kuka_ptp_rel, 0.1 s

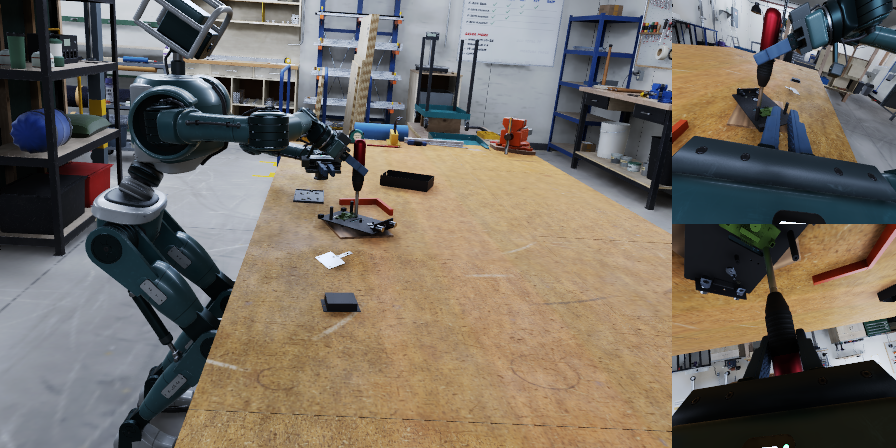R joints 96 34 -95 116 -139 73 -99, 546 -65 161, 79 14 -59, -17 98 0, 34. L joints 38 52 -52 105 -36 37 -83, 458 71 115, 19 -98 -5, -98 -19 1, 12. Torso joints 261. Base. Camera 434 -1713 511, 3 95 -30, 100 -1 6

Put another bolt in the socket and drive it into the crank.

R: PTP_REL {A1 0.20, A2 -0.05, A3 0.16, A4 -0.09, A5 0.31, A6 0.07, A7 -0.17}
R: GRIP(0.1)
L: PTP_REL {A1 0.60, A2 0.87, A3 -0.32, A4 0.48, A5 -1.14, A6 0.24, A7 -0.30}
L: GRIP(8.7)
